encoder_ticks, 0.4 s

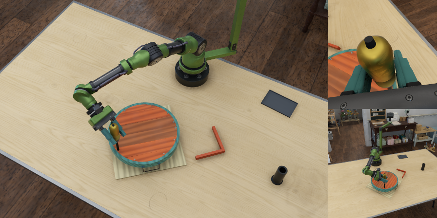R joints 57 57 -26 51 37 120 28, 379 -438 204, 75 43 -51, 50 -87 1, 40. Camera 1132 -463 1468, -54 15 -83, 28 96 -1
2694,2694,1753,2633,2473,3413,2364,40

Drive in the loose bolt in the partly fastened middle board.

2694,2699,1756,2641,2477,3407,2359,0
